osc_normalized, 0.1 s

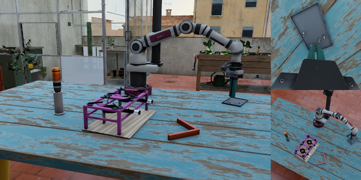R 69 536 49, -1 0 -100, 80 60 -1, 6. Camera 1343 339 364, -94 -25 -24, -26 97 1

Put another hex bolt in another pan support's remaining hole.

[0.100, -0.089, 0.026, -0.065, -0.037, -0.017, 1.00]
